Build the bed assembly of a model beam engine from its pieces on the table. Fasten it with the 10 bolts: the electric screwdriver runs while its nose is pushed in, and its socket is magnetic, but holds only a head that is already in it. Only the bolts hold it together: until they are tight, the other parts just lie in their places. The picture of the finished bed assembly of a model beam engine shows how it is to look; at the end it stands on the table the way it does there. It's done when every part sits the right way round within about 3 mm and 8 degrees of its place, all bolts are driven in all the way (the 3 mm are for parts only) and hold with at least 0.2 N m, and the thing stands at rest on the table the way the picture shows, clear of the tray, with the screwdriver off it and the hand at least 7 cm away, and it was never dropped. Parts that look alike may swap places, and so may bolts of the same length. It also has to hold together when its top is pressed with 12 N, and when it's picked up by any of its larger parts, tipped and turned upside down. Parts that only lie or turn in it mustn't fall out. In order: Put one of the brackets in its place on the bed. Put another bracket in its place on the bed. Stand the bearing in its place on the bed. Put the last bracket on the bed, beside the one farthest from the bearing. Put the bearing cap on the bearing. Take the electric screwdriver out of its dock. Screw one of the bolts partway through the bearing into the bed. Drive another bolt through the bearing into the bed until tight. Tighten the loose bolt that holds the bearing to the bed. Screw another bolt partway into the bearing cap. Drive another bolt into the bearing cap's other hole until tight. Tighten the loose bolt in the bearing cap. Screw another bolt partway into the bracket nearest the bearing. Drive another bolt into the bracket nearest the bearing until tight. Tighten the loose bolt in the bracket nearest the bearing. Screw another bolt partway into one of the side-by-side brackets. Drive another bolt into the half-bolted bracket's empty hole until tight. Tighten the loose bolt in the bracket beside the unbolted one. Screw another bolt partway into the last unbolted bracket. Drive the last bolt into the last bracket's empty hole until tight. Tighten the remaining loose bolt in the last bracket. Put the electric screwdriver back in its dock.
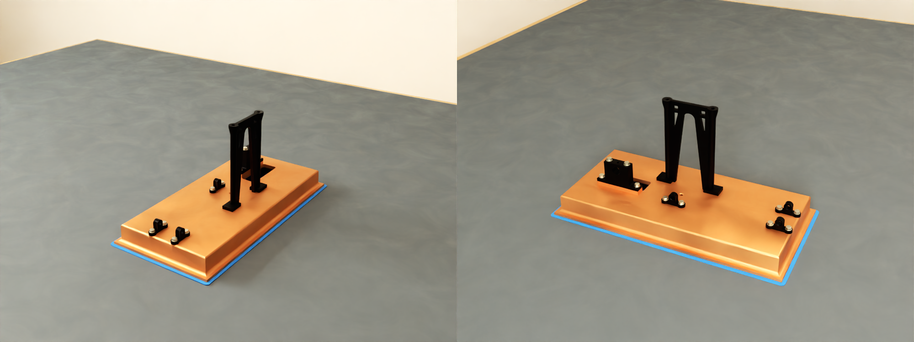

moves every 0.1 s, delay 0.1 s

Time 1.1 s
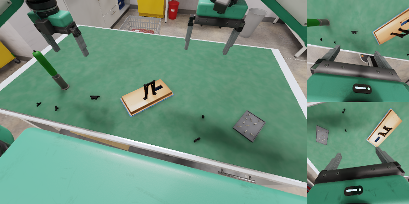C555 R542557347500600500403500522110e616542308 L424567357500600500598500478110e357552306

R501499499 L501499499
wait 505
R501498498 L501497498
R501492498 L501491498e501493501
R501483498 L501483499e501484501
R500475498e499477501 L501475499e501476501
R500472498e499474501 L500471498e501472501
R501470499e499471500 L500469498e501470501
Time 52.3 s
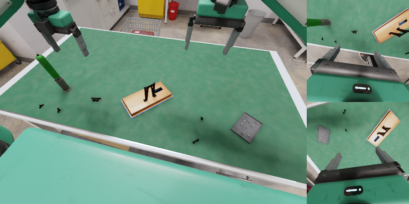C555 R542557347500600500403500522110e616540308 L424567357500600500598500478110e357550306

R501470499e500471500 L501470499e501471501
R501474499e500475501 L501474499e501475502
R501482499 L501481499e501482502
R501490499 L501489498
hold
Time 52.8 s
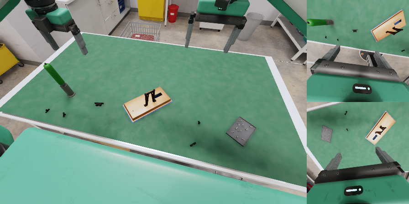C555 R542556347500600500403500522110e617540308 L424566357500600500598500478110e357550306

hold
hold
hold
hold
hold
L501499499 B500507500
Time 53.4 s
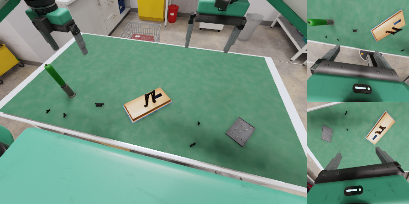C555 R542556347500600500403500522110e616540308 L424565357500600500598500478110e357551306

B500521500
B499536500
B499548500
B498556500
B498559500
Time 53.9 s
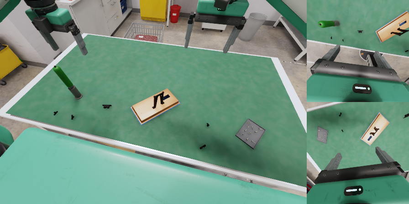C555 R541556347500600500403500522110e619540308 L423565357500600500598500478110e359551306

B499556500
B499548500
B499536500
B499521500
hold
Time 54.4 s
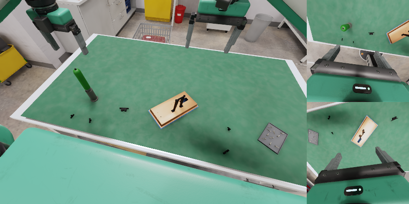C555 R543556346501600500403501522110e619540307 L425566357500600500598500478110e359550306

hold
hold
hold
hold
hold
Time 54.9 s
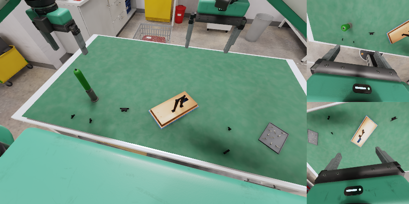C555 R542556347500600500403500522110e616540308 L424566357500600500598500478110e357551306

hold
hold
hold
hold
hold
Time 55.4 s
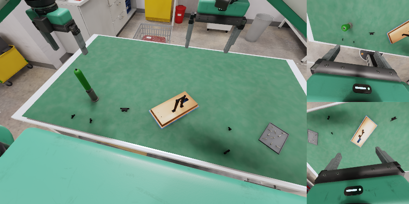C555 R542556347500600500403500522110e616540308 L424565357500600500598500478110e357551306

hold
hold
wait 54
R501497498 L501497499
R501491498e499492501 L501490498e501492502
R501482499e499483501 L501481498e501482501
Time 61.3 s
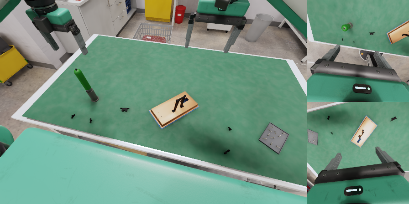C555 R542555347500600500403500522110e616539308 L424565357500600500598500478110e357550306

R501474499e499475501 L501474498e501474501
R501473498e499474500 L501472498e501473501
R501472498e499473500 L501472499e501473502
R501477499e500478501 L501476499e501477502
R501483499 L501483499
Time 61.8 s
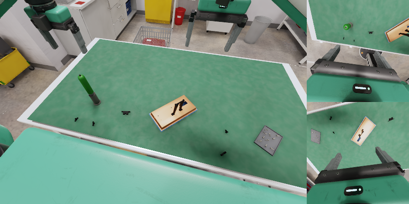C555 R542554347500600500403500522110e616538308 L424564357500600500598500478110e357548306

hold
R501498498
hold
hold
hold
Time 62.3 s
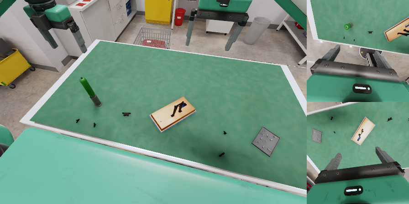C555 R542554347500600500403500522110e616539308 L424563357500600500598500478110e357549306

hold
Le500497500
hold
hold
hold
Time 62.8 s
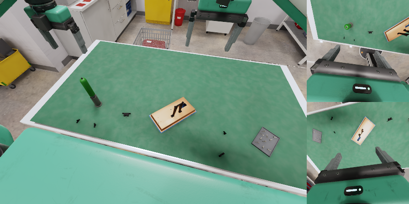C555 R542554347500600500403500522110e616539308 L424564357500600500598500478110e357549306

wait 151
R500494499 L501494498e501495502
R500486499 L501485498e501487502
R501477498 L501477499e501478501
R501474497e499476500 L501474498e501474501
R501471498e499473500 L501471498e501472502
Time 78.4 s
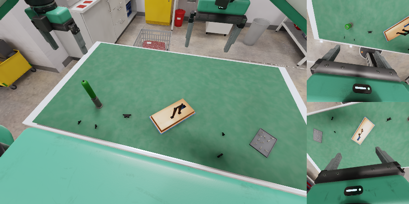C555 R542554347500600500403500522110e616537308 L424564357500600500598500478110e357547306

R501474499e499475500 L501473498e501475502
R501480499 L500479499e501481502
R501489498 L500488499
R501496498
hold
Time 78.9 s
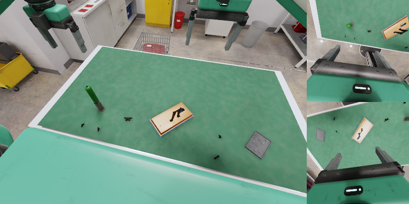C555 R542554347500600500403500522110e617538308 L424564357500600500598500478110e357549306

hold
hold
hold
hold
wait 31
R500500501501500501500
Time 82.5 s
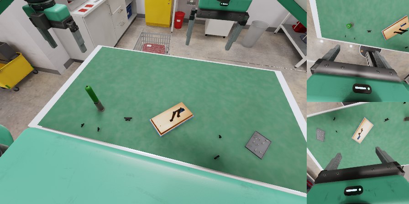C555 R542553347500600500403500522110e616538308 L424563357500600500598500478110e357548306

R500501505503501502500
R500502509506502503500
R499502513509503505500
R499502518511503506500
R499501522513503507500
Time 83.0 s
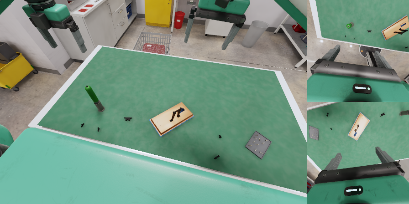C555 R541554353494599511404491525110e618540307 L424563357500600500598500478110e357548306

R500500527515503507500
R501498531518503508500e510509494
R502495534521503509500
R504491536523502509500
R507486539526502509500e513513491
